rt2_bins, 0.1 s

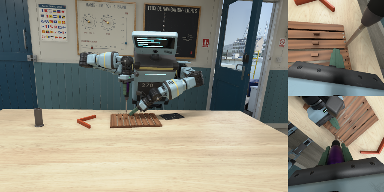R 406 -229 926, 0 -1 -100, 86 -50 1, 34. L 445 -196 789, -13 -73 -67, -98 18 0, 0. Base. Camera 1620 -242 1194, -97 11 -23, 10 99 4

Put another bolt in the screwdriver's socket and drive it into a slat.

0 129 128 128 128 128 128 255 128 128 128 128 128 128 254 128 128 128
